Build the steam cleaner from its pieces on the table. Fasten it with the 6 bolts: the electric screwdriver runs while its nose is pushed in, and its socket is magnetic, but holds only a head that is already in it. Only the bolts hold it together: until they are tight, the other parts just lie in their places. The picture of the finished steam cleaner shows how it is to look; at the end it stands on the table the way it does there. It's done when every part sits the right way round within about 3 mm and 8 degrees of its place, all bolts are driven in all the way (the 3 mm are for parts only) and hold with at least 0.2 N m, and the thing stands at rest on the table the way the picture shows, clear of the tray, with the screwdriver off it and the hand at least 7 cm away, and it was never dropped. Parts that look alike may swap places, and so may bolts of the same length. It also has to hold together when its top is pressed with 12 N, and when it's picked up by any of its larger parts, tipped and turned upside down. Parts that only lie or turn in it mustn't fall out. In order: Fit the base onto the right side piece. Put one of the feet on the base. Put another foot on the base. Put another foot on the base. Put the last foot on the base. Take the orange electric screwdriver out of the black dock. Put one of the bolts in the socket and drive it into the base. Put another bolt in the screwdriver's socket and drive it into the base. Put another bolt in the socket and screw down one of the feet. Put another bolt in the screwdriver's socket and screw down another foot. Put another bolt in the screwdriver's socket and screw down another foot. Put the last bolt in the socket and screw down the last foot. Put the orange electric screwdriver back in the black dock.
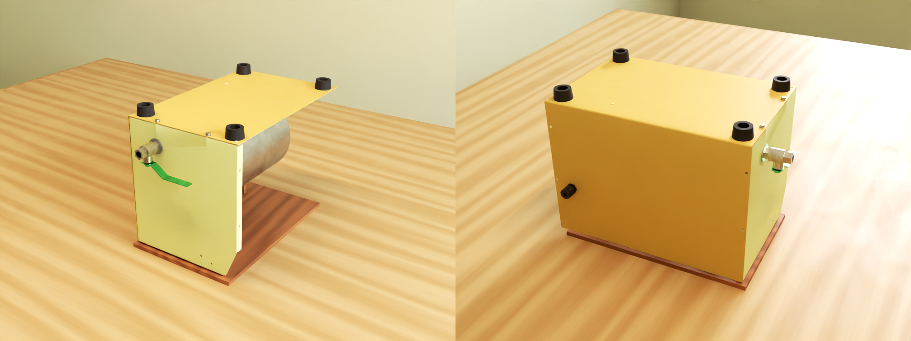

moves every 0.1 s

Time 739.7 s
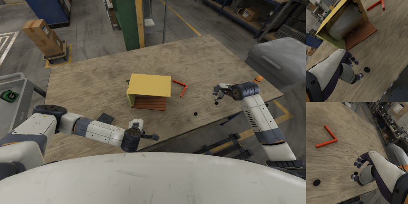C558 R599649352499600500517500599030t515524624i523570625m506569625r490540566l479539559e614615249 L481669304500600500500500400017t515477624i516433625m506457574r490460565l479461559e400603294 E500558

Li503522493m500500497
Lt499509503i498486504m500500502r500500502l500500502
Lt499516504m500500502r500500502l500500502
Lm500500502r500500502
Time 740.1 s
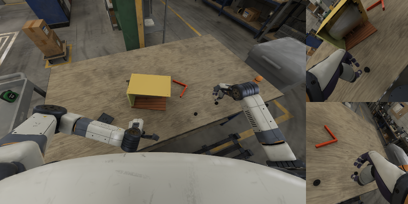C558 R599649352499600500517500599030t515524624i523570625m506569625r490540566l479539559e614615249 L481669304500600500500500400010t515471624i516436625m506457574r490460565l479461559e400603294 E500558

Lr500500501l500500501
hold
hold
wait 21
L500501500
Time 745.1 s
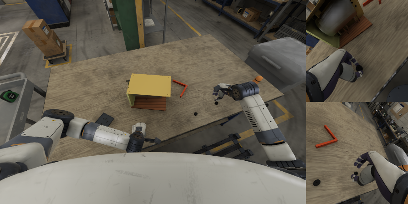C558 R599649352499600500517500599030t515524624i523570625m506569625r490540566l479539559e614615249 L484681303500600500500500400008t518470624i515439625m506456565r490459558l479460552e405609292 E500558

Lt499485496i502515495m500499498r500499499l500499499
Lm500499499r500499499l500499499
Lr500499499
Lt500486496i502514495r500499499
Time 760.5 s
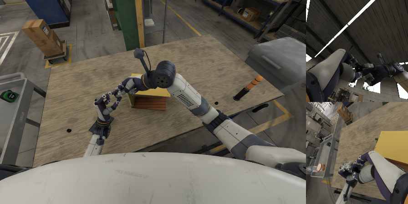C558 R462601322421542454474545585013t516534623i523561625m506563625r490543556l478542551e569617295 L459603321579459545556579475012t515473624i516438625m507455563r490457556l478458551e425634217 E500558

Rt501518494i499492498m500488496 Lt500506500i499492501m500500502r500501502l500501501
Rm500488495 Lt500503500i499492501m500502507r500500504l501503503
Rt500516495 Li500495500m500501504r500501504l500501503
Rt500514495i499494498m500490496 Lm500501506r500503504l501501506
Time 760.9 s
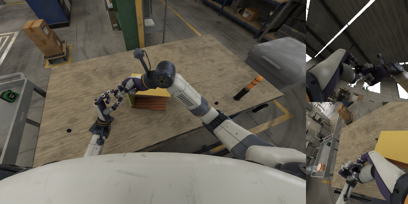C558 R462601322421542454474545585013t516535623i524561625m506563625r490543556l478542551e569617295 L459603321579459545556579475019t515477624i515430626m507456567r490458559l478460553e425634217 E500558

Rt500513496i499496499m500491497 Lm499500505r500503504
Rt500511496i499497499m500492497 Lm499500505r500502504l501501504
Rt500510497 Lr500500502l500500502
Rt500509497i499497499m500493497 Lm500500502r500500502l500500501
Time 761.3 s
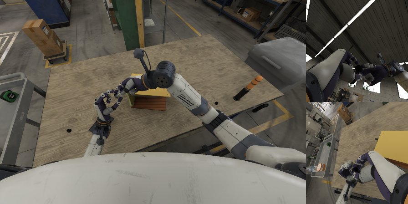C558 R462601322421542454474545585014t516534624i523561625m506563625r490543556l478542551e569617295 L459603321579459545556579475020t515477624i515429625m506456573r490461564l479461559e425634217 E500558

Rt500508497
Ri499498499 Lr500499501
Rt500510497 Lr500499501
Rt500513496i500496499m499492497
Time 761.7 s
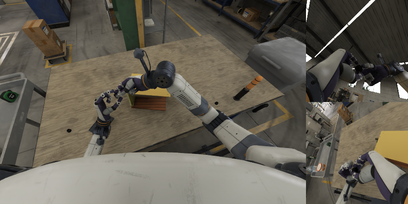C558 R462601322421542454474545585014t516533623i523561625m507563625r490543556l478542551e569617295 L459603321579459545556579475020t515477624i515429625m506457574r490460566l479461559e425634217 E500558

Rt501516495i500494498m499490496
Ri499494498
hold
Rt500514495i499495499
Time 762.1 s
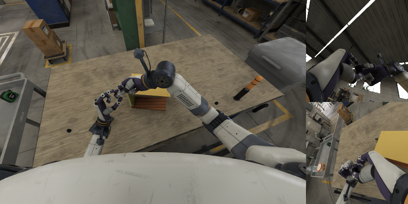C558 R462601322421542454474545585013t516534623i523561625m506563625r490543556l478542551e569617295 L459603321579459545556579475020t515477624i515429625m506457574r490460566l479461559e425634217 E500558

Rt500513496i499496499
Rm500491496
Rt500512496
Rt500511497i500496499m500492497
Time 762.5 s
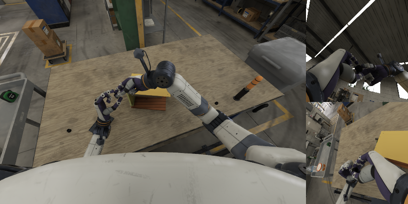C558 R462601322421542454474545585013t516534624i523561625m506563625r490543556l478542551e569617295 L459603321579459545556579475020t515477624i515429625m506457574r490460566l479461559e425634217 E500558

Ri500497499
hold
Rt500510497
Rt500509497i499498499m500493497
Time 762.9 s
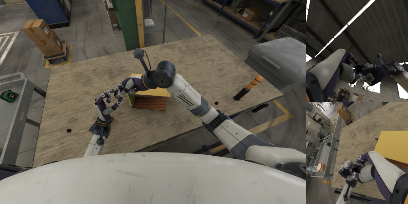C558 R462601322421542454474545585013t516534624i524561625m506563625r490543556l478542551e569617295 L459603321579459545556579475020t515477624i515429625m506457574r490460566l479461559e425634217 E500558

Rt500508497
R502499501 L499501499
R509496505t500510497 L492504495
R517491510t500514496i499496499m500492497 L483509490
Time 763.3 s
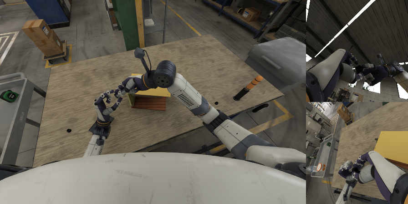C558 R462601322421542454474545585014t516533624i523561625m506563625r490543556l478542551e570617295 L459603321579459545556579475020t515477624i515429625m506457574r490460566l479461559e425634216 E500558

R521489512t500516495i499495499m500491497 L478511487
R520489511m500490496 L479510487
R513493507t500514495m500490496 L486507492
Rt500511496i500496498m500491496 L494503497
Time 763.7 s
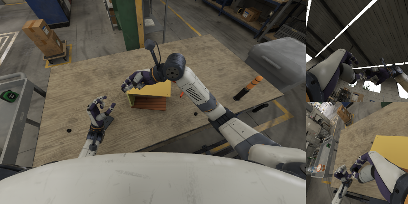C558 R470596327421542454474545586013t516534624i523561625m506563625r490543556l478542551e575615296 L450607316579459546556579475020t515477624i515429625m506457574r490460566l479461559e421632212 E500558

Rt500510497i500497499m500492497
Rt499509497
Rt500511497
hold
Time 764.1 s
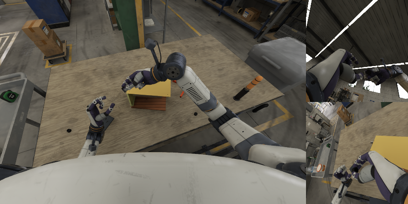C558 R471596327421542454474545585014t516534624i524561625m507563625r490543556l478542551e575614296 L450607316579459545556579475020t515477624i515429625m506457574r490460566l479461559e421632213 E500558

Rt500510497
Rt500509497i499498499
Rm499493497
hold
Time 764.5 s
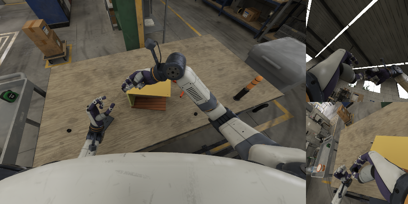C558 R470596327421542454474545585014t516534624i523561625m506563625r490543556l478542551e575614296 L450607316579459545556579475020t515477624i515429625m506457574r490460566l479461559e421632213 E500558

Rt500510497
Rt500512496i500497499m500492496
Rt500513495i500496499m500491496
L497498506499498501500
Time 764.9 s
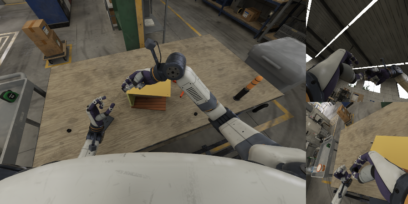C558 R470596327421542454474545585013t516534623i524561625m506563625r490543556l478542551e575615296 L450607316579459546556579475020t515477624i515429625m506457574r490460566l479461559e421632213 E500558

Rt500514495i499495499m500490496 L493495514496495502500
Rt500515495 L488491523493491503500
Rm500489496 L484488529491488504500
Rm500490496 L480487534489487506500
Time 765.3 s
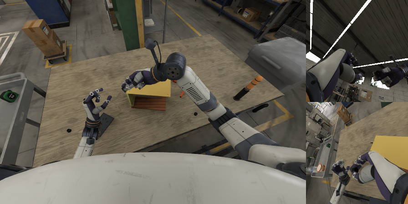C558 R470596327421542454474545585013t516534623i524561625m506563625r490543556l478542551e575615296 L446604324575466557556579475020t515477624i515429625m506457574r490460566l479461559e421632214 E500558

Rt500514495 L479489535488487507500
Rt500513496i499496499 L478491534488487507500
Rt500512496 L477493533488487508500
Rm499491496 L477496532487488508500
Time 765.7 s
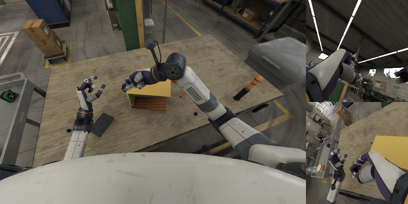C558 R470596327421542454474545586013t516534623i523561625m507563625r490543556l478542551e575615296 L435601340565486574552580470020t515477624i515429625m506457574r490460566l479461559e417632218 E500558

Ri499497499 L477497531487489509500
Rt500512496 L477500530486489509500
L477502529486490510500
L478505527486491510500
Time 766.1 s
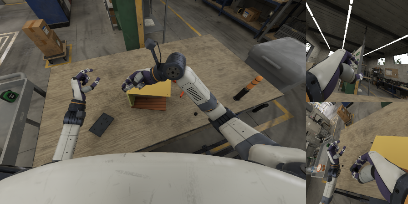C558 R470596327421542454474545586013t516534623i523561625m506563625r490543556l478542551e575615296 L427602351556505583547580463020t515477624i515429625m506457574r490460566l479461559e411631223 E500558

L478507525486491510500
L478508522486492511500
L478509520486493511500
L478510518486495511500
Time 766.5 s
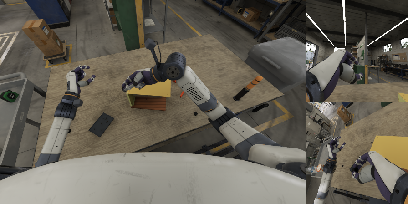C558 R470596327421542454474545586013t516534623i523561625m506563625r490543556l478542551e575615296 L416606361543531585539578451020t515477624i515429625m506457574r490460566l479461559e400626229 E500558

L478512517485495511500
L479513514485496511500
L480515513485497511500
L480516510485499512500
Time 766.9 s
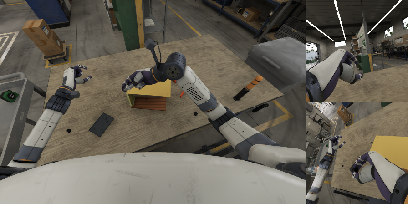C558 R470596327421542454474545586013t516534623i523561625m506563625r490543556l478542551e575615296 L408613367533554578530572437020t515477624i515429625m506457574r490460566l479461559e385616234 E500558

L480517508485499512500
L479518506485500512500
Rt499513496 L480518504485501511500
L480518503485503511500
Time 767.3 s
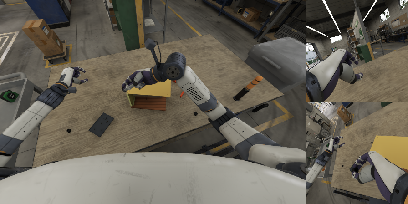C558 R470596327421542454474545586013t516534623i523561625m506563625r490543556l478542551e575615296 L399621369523573564519561423020t515477624i515429625m506457574r490460566l479461559e371599239 E500558

L482519501485503511500
Rt499512496 L482519498485504511500
L482519495484505510500
L482519493485506510500
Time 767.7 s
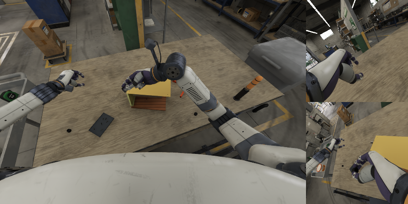C558 R470596327421542454474545586013t516534624i523561625m506563625r490543556l478542551e575615296 L393628367516586549507548413020t515477624i515429625m506457574r490460566l479461559e362579246 E500558

L482520492485507509500
L483521489485508509500
L482520488485509508500
L484521486486510508500
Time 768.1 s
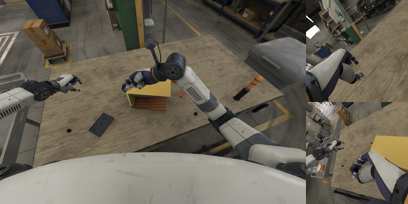C558 R470596327421542454474545586013t516534624i523561625m506563625r490543556l478542551e575615296 L385637363509595529493529405020t515477624i515429625m506457574r490460566l479461559e360568252 E500558

L485520485486511507500
L489519484487511506500
L491517485488511505500
L493514487490510504500
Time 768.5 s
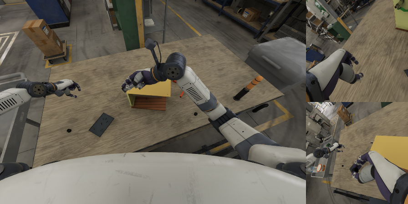C558 R470596327421542454474545586013t516534624i523561625m506563625r490543556l478542551e575614296 L379645355503600509476509403020t515477624i515429625m506457574r490460566l479461559e361567253 E500558

L494511489492509503500
L494509491494507503500
L495507493495506502500
L497504496
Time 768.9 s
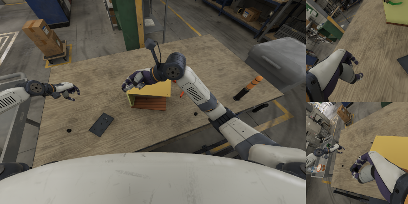C558 R470596327421542454474545586013t516534624i523561625m506563625r490543556l478542551e575614296 L377648352500600501466501406020t515477624i515429625m506457574r490460566l479461559e361568254 E500558

hold
hold
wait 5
R500498501501499499500
R500495504503498497500
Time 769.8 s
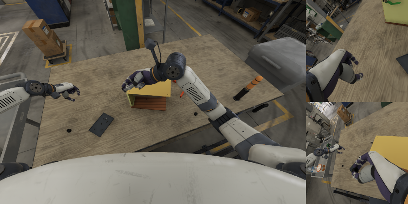C558 R471596327422542454474545586013t516534624i523561625m506563625r490543556l478542551e575614297 L377648351500600500466500406020t515477624i515429625m506457574r490460566l479461559e361568255 E500558

R499491508506496494500
R498489510509494492500
R497488512511492491500
R497490512512491490500
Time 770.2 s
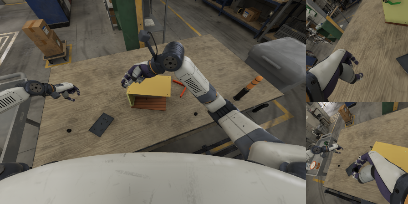C558 R470593331430554454471538588013t516534624i523561625m506563625r490543556l478542551e573607304 L377649351500600500466500406020t515477624i515429625m506457574r490460566l479461559e361568254 E500558

R497492512512491490500
R497494512512492490500
R497497513512492490500
R497500513513492490500
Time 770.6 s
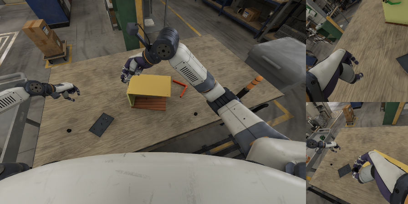C558 R470591336444571457465527590013t516534624i523561625m506563625r490543556l478542551e570598311 L377648351500600500466500406020t515477624i515429625m506457574r490460566l479461559e361568254 E500558

R497503512513492490500
R496506512512492490500
R496509512512492490500
R497512511512491490500
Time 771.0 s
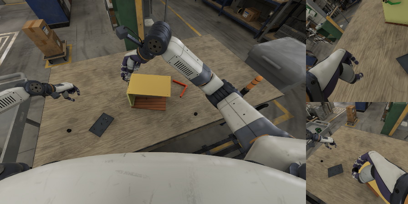C558 R469594341460584464458517589013t516534624i523561625m506563625r490543556l478542551e567592315 L377648351500600500466500406020t515477624i515429625m506457574r490460566l479461559e361568255 E500558

R497515511513491490500
R497517511513492490500
R497519511513492489500
R497522510512492490500
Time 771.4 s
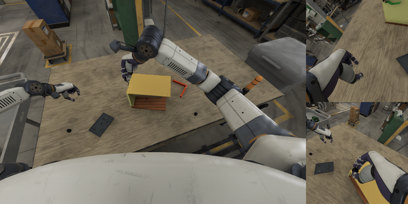C558 R468601346476594476449509586013t516534624i523561625m506563625r490543556l478542551e565589317 L377648351500600500466500406020t515477624i515429625m506457574r490460566l479461559e361568254 E500558

R496526511512491490500e496495503
R496528511512492490500
R496529511512492490500
R496531508511493491500
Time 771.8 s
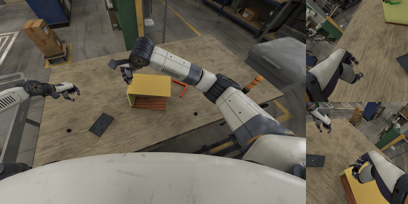C558 R467611351492599490440503580013t516534624i523561625m506563625r490543556l478542551e564588317 L377648351500600500466500406020t515477624i515429625m506457574r490460566l479461559e361568254 E500558

R497532507509494493500 L500500499
R499531505506496496500
R500528504503498498500
R500522501
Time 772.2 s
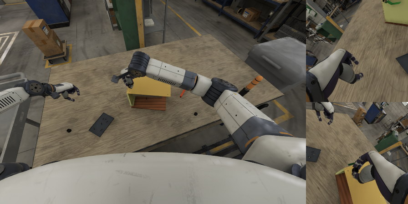C558 R467624353499600499435500576013t516534624i523561625m506563625r490543556l478542551e563591316 L377648351500600500466500406020t515477624i515429625m506457574r490460566l479461559e361568254 E500558

R500516500
R500507500
hold
hold
hold
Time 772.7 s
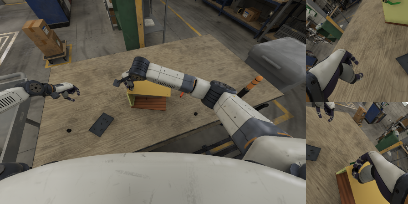C558 R467628353499600499435500576013t516534624i523561625m506563625r490543556l478542551e563593315 L377648351500600500466500406020t515477624i515429625m506457574r490460566l479461559e361568254 E500558

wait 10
R498502499
R494505496
R492508493
R493509495
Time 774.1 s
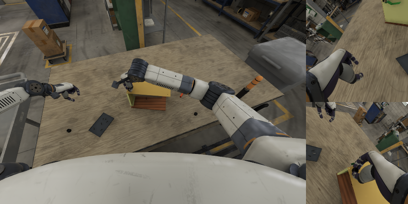C558 R465629352499600499435500576013t516534624i523561625m506563625r490543556l478542551e561594314 L377648351500600500466500406020t515477624i515429625m506457574r490460566l479461559e361568254 E500558

R496508498
hold
Rt499507498i500498499m500495498
R501501500t500501500i500499500m500499500
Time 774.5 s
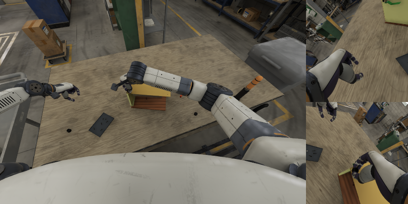C558 R464631352499600499435500576014t516534624i523561625m506563625r490543556l478542551e560595314 L377648351500600500466500406020t515477624i515429625m506457574r490460566l479461559e361568254 E500558

Rt500498500i500502500m500502500
Rt500497500i500504500m500504500
hold
Rt500498500
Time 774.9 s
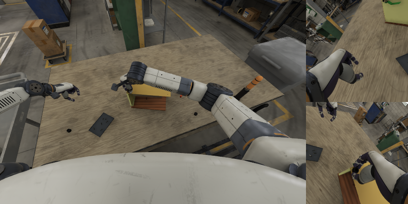C558 R464631352499600499435500576020t516531624i523564625m506567625r490543556l478542551e561595314 L377648351500600500466500406020t515477624i515429625m506457574r490460566l479461559e361568254 E500558

Rt500497500i500502500r500498504l500499503
hold
Rt499497501i500502501r500498507l501498506
Rl500499503
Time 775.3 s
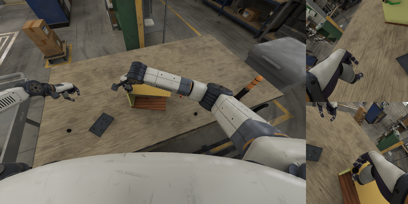C558 R464631352499600499435500576024t515528624i523567625m506567625r490541560l478540554e561595314 L377648351500600500466500406020t515477624i515429625m506457574r490460566l479461559e361568254 E500558

Rr500500504
Rm501500501r500500502l500500502
Rr500500502
hold
Rr500500501l500500502
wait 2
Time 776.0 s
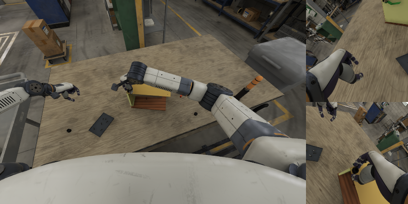C558 R464631352499600499435500576026t515526625i523567626m507567626r490541566l479539559e561595314 L377648351500600500466500406020t515477624i515429625m506457574r490460566l479461559e361568254 E500558

hold
Rl501500500
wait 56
R500497500 L500501499499501500500
R501486499 L498506497499503500500
R506475499500499500500e505486506 L496511493500506500500
R518468500 L495516489500508500500
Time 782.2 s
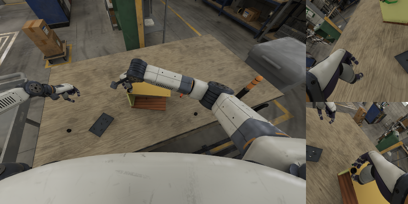C558 R465627351499600499435500576026t515526625i523567626m507567626r490541566l479539559e561593315 L376651350500600499462499407020t515477624i515429625m506457574r490460566l479461559e361569254 E500558

R531468501500498499500 L494517486500510500500
R542469501 L495519484500512500500
R548473501500498500500 L494519483501513500500
R551477501500498500500 L494519483500513500500
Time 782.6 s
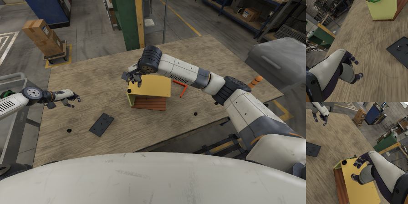C558 R480615352500600500433500575026t515526625i523567626m507567626r490541566l479539559e575588315 L374658344500600500449500414020t515477624i515429625m506457574r490460566l479461559e361571253 E500558

R553482501499497500500 L493518482500513500500
R554487501499497500500e549490485 L492516483500513500500e501504500
R556492500 L492515482500513500500
R556496500500498500500 L492513482500513501500
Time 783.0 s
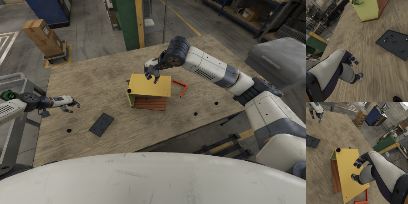C558 R501609352499600500431500572026t515526625i523567626m507567626r490541566l479539559e594584309 L371664337500600500434500425020t515477624i515429625m506457574r490460566l479461559e362573253 E500558

R555501500500497500500 L493512481500514501500
R554506499500497499500 L492510481500514500500
R553511499499497499500 L493509481499513500500
R553515500 L493508482499513500500
